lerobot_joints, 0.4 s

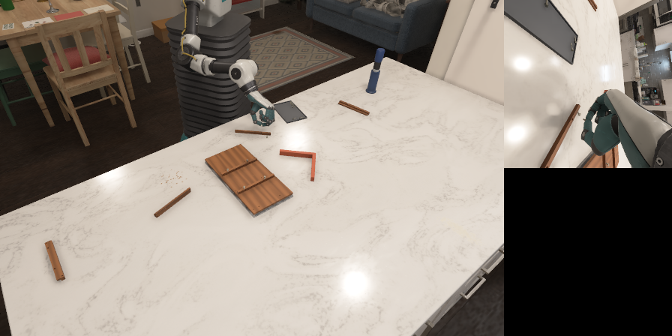R joints 19 45 84 31 -58 -28, 525 -581 41, 7 -50 -86, 96 26 -7, 0, tips 18 40 106, 19 53 108, 6 43 72, -10 40 64, -22 40 58. Torso joints 276. Base. Camera 956 -1608 832, -31 67 -67, 91 41 -1
{"j1.pos": 19.1, "j2.pos": 45.1, "j3.pos": 83.8, "j4.pos": 31.2, "j5.pos": -58.2, "j6.pos": -28.3, "grip.pos": 0, "thumb_x.pos": 17.6, "thumb_y.pos": 40.1, "thumb_z.pos": 106.4, "index_x.pos": 18.9, "index_y.pos": 53.1, "index_z.pos": 108.2, "middle_x.pos": 6.0, "middle_y.pos": 43.3, "middle_z.pos": 72.0, "ring_x.pos": -9.6, "ring_y.pos": 40.3, "ring_z.pos": 64.2, "little_x.pos": -21.5, "little_y.pos": 39.7, "little_z.pos": 57.8, "t1.pos": 276.1, "forward.pos": 0.0, "left.pos": 0.0, "turn_left.pos": 0.0}

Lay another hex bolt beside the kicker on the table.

{"j1.pos": 6.0, "j2.pos": 45.2, "j3.pos": 90.6, "j4.pos": 11.7, "j5.pos": -47.9, "j6.pos": -19.1, "grip.pos": 0, "thumb_x.pos": 17.7, "thumb_y.pos": 40.9, "thumb_z.pos": 105.4, "index_x.pos": 19.0, "index_y.pos": 51.8, "index_z.pos": 106.9, "middle_x.pos": 5.8, "middle_y.pos": 43.4, "middle_z.pos": 72.3, "ring_x.pos": -9.6, "ring_y.pos": 40.3, "ring_z.pos": 64.3, "little_x.pos": -21.4, "little_y.pos": 39.7, "little_z.pos": 57.9, "t1.pos": 276.1, "forward.pos": -0.1, "left.pos": -0.1, "turn_left.pos": 0.0}
